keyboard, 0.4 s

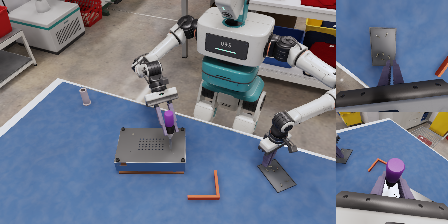R -29 873 783, 24 71 -66, -94 0 -34, 36. L 378 1055 745, -4 100 2, -85 -3 -52, 8. Base. Camera 1111, -3 70 72, 100 5 0

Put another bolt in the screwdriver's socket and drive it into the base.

R> x35 L> d5 f15 w5 i1 q2 l1
